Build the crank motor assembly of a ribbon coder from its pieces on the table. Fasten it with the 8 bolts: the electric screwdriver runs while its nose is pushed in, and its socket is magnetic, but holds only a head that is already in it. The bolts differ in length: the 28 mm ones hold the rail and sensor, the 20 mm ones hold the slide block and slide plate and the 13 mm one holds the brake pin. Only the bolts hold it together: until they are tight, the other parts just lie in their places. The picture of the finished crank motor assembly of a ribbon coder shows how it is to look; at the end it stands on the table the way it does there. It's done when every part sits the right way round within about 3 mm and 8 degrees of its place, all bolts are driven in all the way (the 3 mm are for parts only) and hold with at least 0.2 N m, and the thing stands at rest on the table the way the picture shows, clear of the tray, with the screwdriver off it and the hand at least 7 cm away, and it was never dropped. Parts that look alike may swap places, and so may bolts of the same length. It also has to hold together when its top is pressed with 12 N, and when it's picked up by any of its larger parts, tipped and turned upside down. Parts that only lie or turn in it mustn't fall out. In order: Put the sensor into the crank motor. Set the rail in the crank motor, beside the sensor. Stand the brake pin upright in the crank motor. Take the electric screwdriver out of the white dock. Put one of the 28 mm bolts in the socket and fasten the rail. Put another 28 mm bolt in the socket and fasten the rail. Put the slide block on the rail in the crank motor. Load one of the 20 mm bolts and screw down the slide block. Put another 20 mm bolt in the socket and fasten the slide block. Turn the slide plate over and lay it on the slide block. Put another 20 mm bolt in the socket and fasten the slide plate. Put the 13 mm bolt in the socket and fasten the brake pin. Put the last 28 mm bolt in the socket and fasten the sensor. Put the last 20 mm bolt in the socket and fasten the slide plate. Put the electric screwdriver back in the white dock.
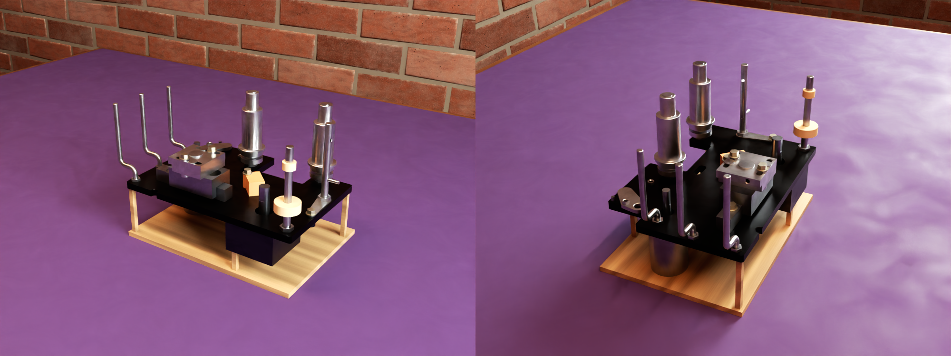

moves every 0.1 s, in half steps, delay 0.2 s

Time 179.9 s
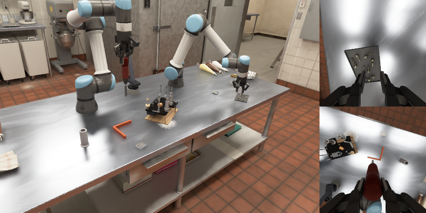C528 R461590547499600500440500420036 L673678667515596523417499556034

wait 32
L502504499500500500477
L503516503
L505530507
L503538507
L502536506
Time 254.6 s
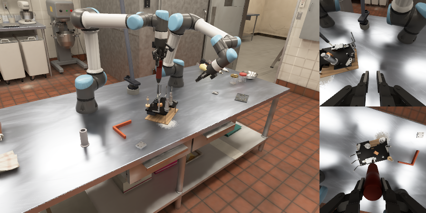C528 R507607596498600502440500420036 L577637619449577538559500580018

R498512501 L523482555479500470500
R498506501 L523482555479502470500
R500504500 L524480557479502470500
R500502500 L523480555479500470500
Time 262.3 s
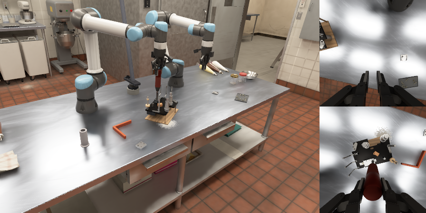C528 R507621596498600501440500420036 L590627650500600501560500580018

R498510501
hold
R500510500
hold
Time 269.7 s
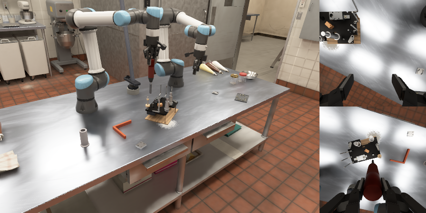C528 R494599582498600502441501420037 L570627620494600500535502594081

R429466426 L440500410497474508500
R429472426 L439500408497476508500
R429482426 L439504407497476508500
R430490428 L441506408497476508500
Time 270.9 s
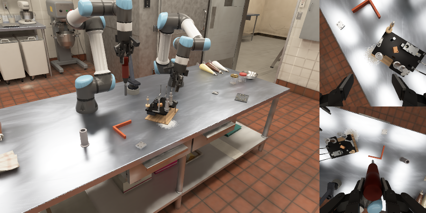C528 R461589548498600502440501420037 L530636562483598491479506598081

L446552423496476506500
L447554422496474506500
L447556421497474508500
L448556418497474508500
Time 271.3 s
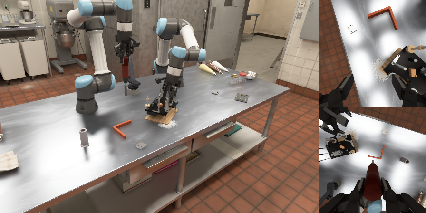C528 R461589548498600502440501420037 L517649543481597486459505591081

L450554419496476506500
L451554421496476506500
L451556421496474506500
L448556420496474506500
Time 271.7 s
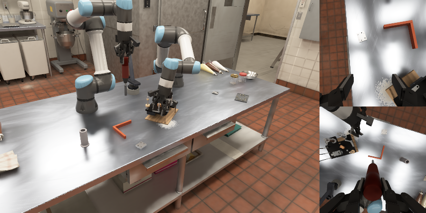C528 R461589548498600502440501420037 L505661526479596482443503582081

L447554422497476508500
L452550427497478508500
L458542437496480506500
L465536449497484503500
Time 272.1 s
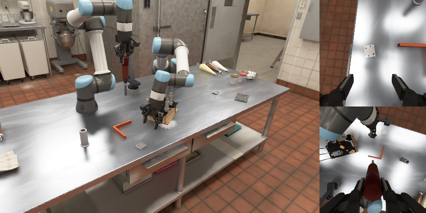C528 R461589548498600502440501420037 L494672509478595477429500570081

L475524463497488503500
L485516474496492502500
L496506484496496502500
hold
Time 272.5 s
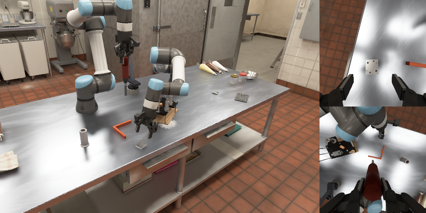C528 R461589548498600502440501420037 L488678501479594474422500563081

L502498499
L500500500
hold
hold
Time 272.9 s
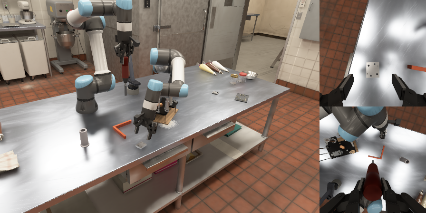C528 R461589548498600502440501420037 L488678500479594474422500562081

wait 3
L500500500500500500475
L497514499
L494532496500498500500
L493542494
L495536493
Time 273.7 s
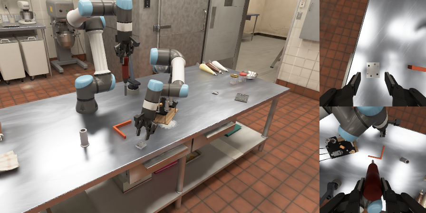C528 R461589548498600502440501420037 L487681500479594474422500562057

L497526497
L497520499
L497510499
L499508498
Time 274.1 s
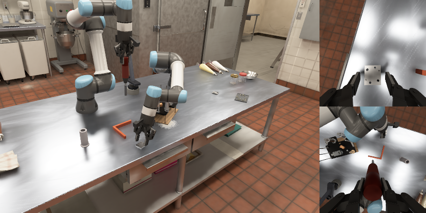C528 R461589548498600502440501420037 L486688499479594474421500562056

L499506498
hold
hold
hold
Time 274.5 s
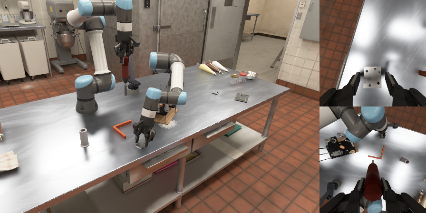C528 R461589548498600502440501420037 L486689499479594473421500562056

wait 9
L500500500500500500460
L500500500500500500460
L500500500500500500460
L500502500500500500490
L500500500500500500490
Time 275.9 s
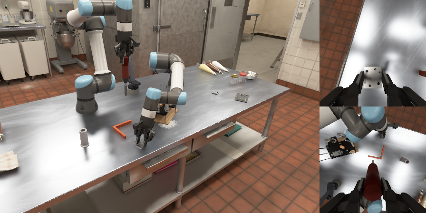C528 R461589548498600502440501420037 L486689499479594473421500562039

L500500500500500500490
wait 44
L500488500
L501466502
L504444509499502498500
L506432524499508498500
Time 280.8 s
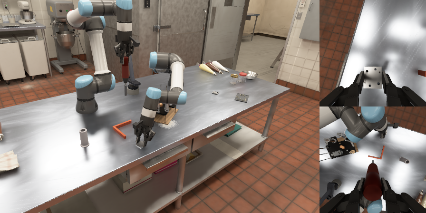C528 R461589548498600502440501420037 L486688499479594473421500562039

L510428544500516500500
L514426564503526501500
L517428575503534501500
L517430582502536499500
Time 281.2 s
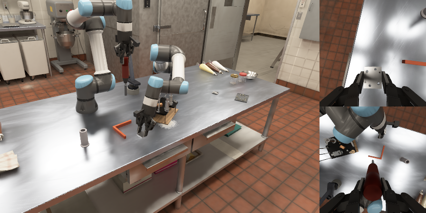C528 R461589548498600503440501420037 L488671508476594475429501570039

L514434585504536498500
L514432585502536499500
L516436583504534500500
L514438585504536500500
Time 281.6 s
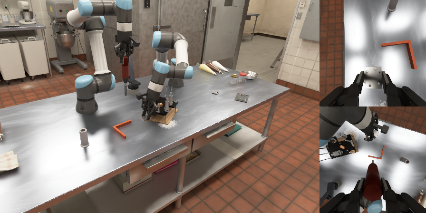C528 R461589548498600503440501420037 L491658524471594481447501585039

L515448591502536499500
L519460596502536499500
L523470599503536501500
L524482603504536500500
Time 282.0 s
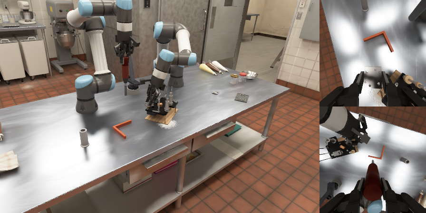C528 R461589548498600503440501420037 L495646543468594489471502596039

L525498605504536498500
L526514606502536499500
L526526606502536499500
L522534608502536499500
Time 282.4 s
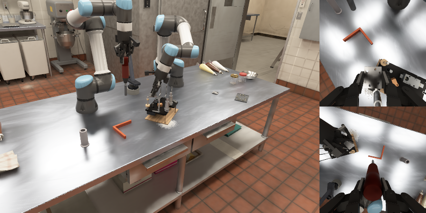C528 R461589548498600503440501420037 L501644568466594499501501600039

L520534602502534499500
L519530596502532499500
L517530582504528498500
L513532562504524498500
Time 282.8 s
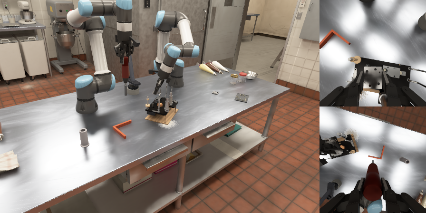C528 R461589548498600503440501420037 L505651590466594507526502597039

L508534540502516499500
L505534522
L503534512
L504530505
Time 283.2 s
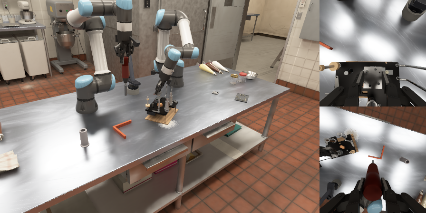C528 R461589548498600502440501420037 L507657600468594512537500593039

L503520501
hold
L500502500
hold
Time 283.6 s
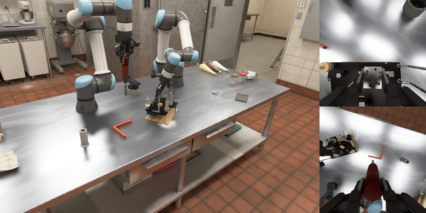C528 R461589548498600502440501420037 L507663601468594512537500593039

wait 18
L500502500498500501500
L501506502495498504500
L503510501495498504500
L502514499
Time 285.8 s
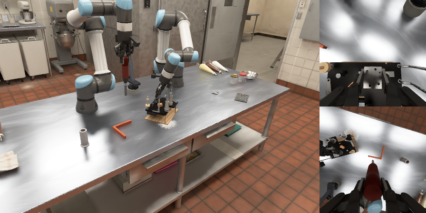C528 R461589548498600502440501420037 L507663601467594511536502593039

L500512500
hold
hold
hold
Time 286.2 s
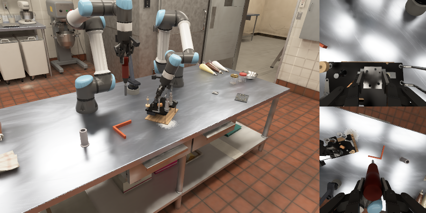C528 R461589548498600502440501420037 L508665601466594510536503593039

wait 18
L500504500498500501514
L500504500498500501509
hold
hold
hold
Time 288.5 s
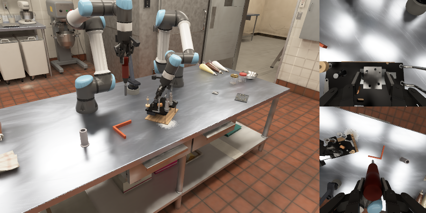C528 R461589548498600502440501420037 L508665601466594510536503593050

hold
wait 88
L503486497
L509466496498500501484
L527450502500502500500
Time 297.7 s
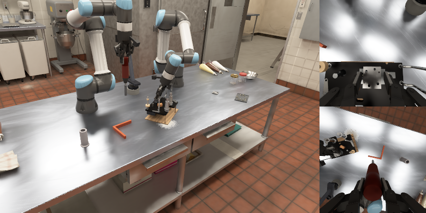C528 R461589548498600502440501420037 L508665601466594510536503593049

L549446507499504498500
L573460513498506496500
L592478517498510496500
L602488520498512496500
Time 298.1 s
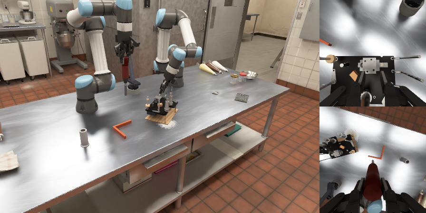C528 R461589548498600502440501420037 L518654602467594509538505592034

L606488520498512494500
L606490520498512494500
L606492520498512494500
L606492520498510494500
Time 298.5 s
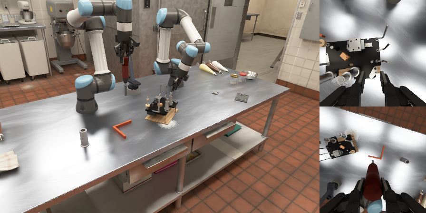C528 R461589548498600502440501420037 L541652607470595509546506588034

L608490519499510492500
L608492519499512492500
L607494517498512494500
L608496519498512494500
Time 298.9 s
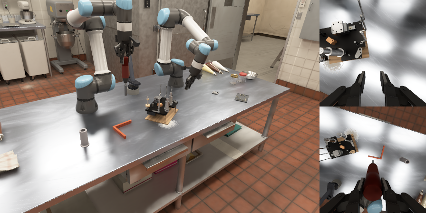C528 R461589548498600502440501420037 L564650611475596509554506584034

L608496519498512494500
L609496521498512494500
L607500526497512493500
L603504532497510493500
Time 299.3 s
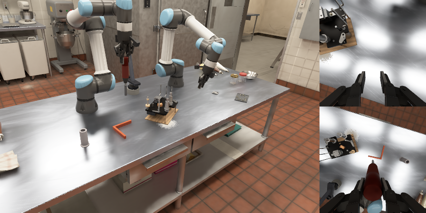C528 R461589548498600502440501420037 L588649615478597509561507579034

L602506539498510494500
L599510545499512494500
L596516546497512493500
L593520550497510493500
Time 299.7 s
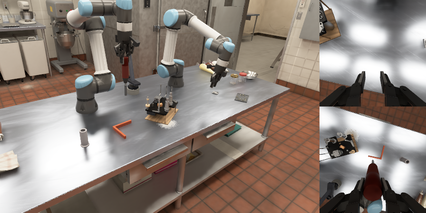C528 R461589548498600502440501420037 L607649622482598508567506574034

L588524554498510494500
L585528557498512494500
L586532559498512494500
L583532558497510493500
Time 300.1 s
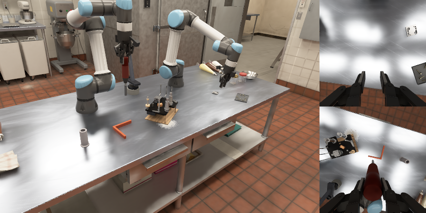C528 R461589548498600502440501420037 L630655635486599506574506567034

L583532558497510493500
L581530557498512494500
L582532559498512494500
L582534559497510493500
